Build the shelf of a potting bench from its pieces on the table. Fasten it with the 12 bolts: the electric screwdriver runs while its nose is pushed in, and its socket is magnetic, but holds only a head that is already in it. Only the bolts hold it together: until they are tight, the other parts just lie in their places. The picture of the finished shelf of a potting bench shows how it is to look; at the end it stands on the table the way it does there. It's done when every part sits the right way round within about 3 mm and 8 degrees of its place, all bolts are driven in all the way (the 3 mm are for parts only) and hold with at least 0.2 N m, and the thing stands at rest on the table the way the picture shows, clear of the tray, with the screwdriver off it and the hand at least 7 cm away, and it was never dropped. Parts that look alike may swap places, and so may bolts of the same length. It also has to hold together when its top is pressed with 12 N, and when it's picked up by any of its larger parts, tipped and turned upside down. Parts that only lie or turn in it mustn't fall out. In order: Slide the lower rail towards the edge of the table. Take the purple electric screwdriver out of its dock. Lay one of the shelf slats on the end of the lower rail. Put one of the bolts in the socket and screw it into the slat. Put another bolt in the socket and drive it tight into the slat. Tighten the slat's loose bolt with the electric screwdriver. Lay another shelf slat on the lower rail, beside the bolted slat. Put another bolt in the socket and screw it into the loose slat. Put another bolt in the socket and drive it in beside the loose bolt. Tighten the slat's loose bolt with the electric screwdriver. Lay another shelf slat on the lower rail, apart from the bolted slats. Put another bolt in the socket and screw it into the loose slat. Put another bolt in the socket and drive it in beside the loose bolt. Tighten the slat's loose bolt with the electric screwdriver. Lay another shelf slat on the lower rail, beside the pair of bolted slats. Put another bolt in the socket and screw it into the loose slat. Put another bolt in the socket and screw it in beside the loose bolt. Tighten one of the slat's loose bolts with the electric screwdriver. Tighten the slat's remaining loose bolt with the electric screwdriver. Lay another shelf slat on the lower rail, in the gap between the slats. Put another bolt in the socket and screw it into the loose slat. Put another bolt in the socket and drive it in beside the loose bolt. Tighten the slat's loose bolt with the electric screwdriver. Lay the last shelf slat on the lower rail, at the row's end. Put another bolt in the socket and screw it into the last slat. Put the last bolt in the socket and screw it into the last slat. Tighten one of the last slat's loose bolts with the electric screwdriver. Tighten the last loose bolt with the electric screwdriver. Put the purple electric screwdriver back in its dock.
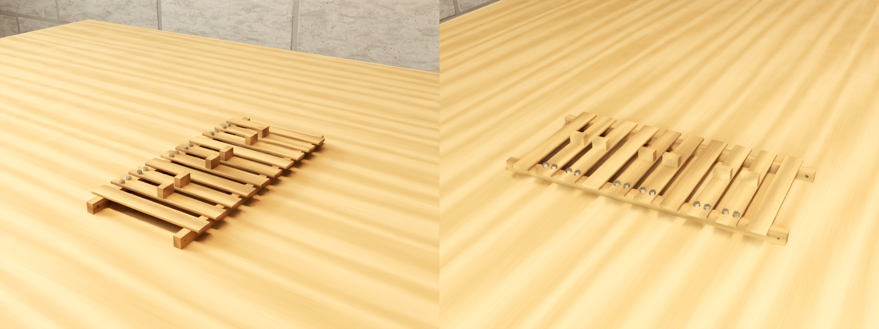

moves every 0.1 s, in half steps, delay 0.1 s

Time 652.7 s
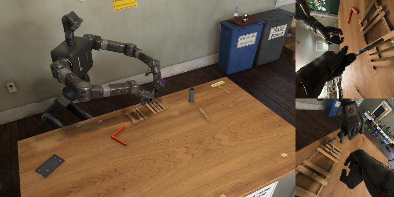C537 R486773608500600501584500554004t518534606i518560608m507544574r490540566l479539559e395710562 L516769637561571466544505589000t564404579i521470575m505473564r489475560l471455574e451730734

B544548499
B547551499
B548552499
B549553499
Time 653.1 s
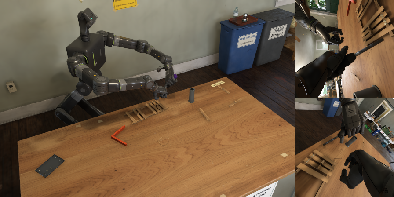C537 R510774622500600501584500554004t518534606i518560608m507544574r490540566l479539559e418710576 L540769650561572465545505589000t564404579i521470575m505473564r489475560l471455574e475730748

B551556499
B552556499
B552556499
B553557498
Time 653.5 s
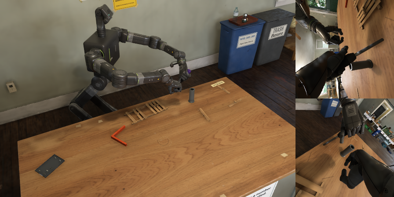C537 R537774638500600501584500554004t518534606i518560608m507544574r490540566l479539559e444710592 L567769667561572465545505589000t564404579i521470575m505473564r489475560l471455574e501730764

B552557498
B552557499
B551555499
B550554499
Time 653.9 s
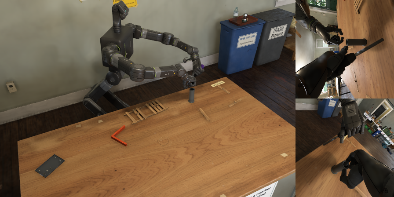C537 R564774654500600501584500553004t518534606i518560608m507544574r490540566l479539559e471710608 L594769683560572465545505589000t564404579i521470575m505473564r489475560l471455574e529730780

B549553499
B547551499
B545549499
B542546499
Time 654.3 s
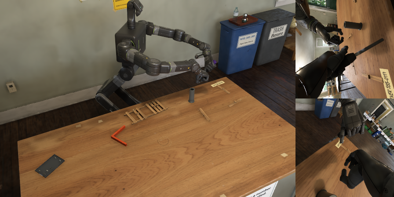C537 R589774669500600501585500553004t518534606i518560608m507544574r490540566l479539559e496710624 L620769697560572465546505589000t564404579i521470575m505473564r489475560l471455574e555730795

B540543499
B537540499
B535538499
B531534500
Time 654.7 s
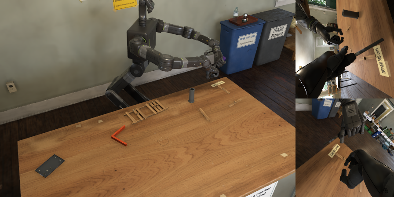C537 R610774681500600501585500553004t518534606i518560608m507544574r490540566l479539559e518710637 L640769709560572465546506589000t564404579i521470575m505473564r489475560l471455574e577730808

B528530500
B524526499
B520522499
B516518500
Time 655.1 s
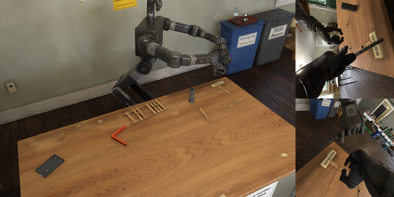C537 R624774689499600501585500553004t518534606i518560608m507544574r490540566l479539559e533710645 L655769718560572464546506589000t564404579i521470575m505473564r489475560l471455574e592730817

B512513500
B508509500
B504505500
hold
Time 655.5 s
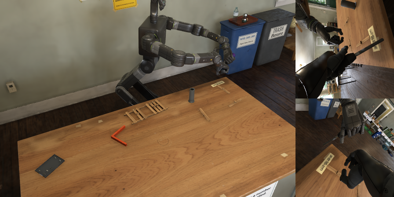C537 R630774693500600501585500553004t518534606i518560608m507544574r490540566l479539559e539710650 L661769721560572464546506589000t564404579i521470575m505473564r489475560l471455574e599730821

hold
hold
hold
hold
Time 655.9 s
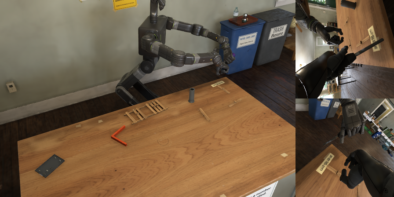C537 R630773693500600501585500553004t518534606i518560608m507544574r490540566l479539559e540710650 L660769721560571465546505589000t564404579i521470575m505473564r489475560l471455574e600730821

hold
hold
hold
hold
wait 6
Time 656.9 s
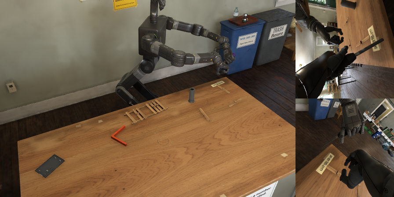C537 R630774693500600501585500553004t518534606i518560608m507544574r490540566l479539559e540710650 L660769721560572465546505589000t564404579i521470575m505473564r489475560l471455574e600730821

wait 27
R498498501500502500500t500499500 L502492503
R500502500500508500500 L510484506
R501506497500516500500t500497500i500503499 L523472512
R501510497500526500500 L544458523
R500514496500534500500t500497500i499503500 L559448530
